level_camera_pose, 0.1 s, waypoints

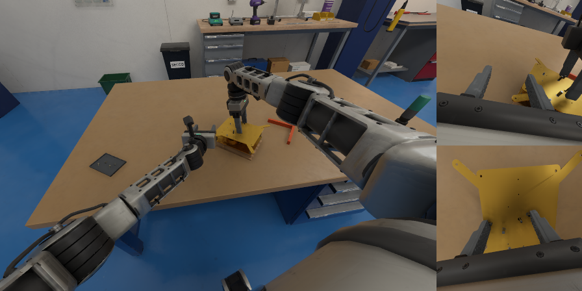R 99 422 542, 20 97 -14, -37 -6 -93, 70. L -53 409 507, 12 26 96, 99 -7 -11, 60. Base. Head -25 45. Camera 513, 0 71 71, 100 0 0
R525606385520597486463494407070 L487602377512526596599493489060 B500500500 E500500

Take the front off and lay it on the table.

R525605385520597485464494407061 L487602377513527596599493489060 E501500
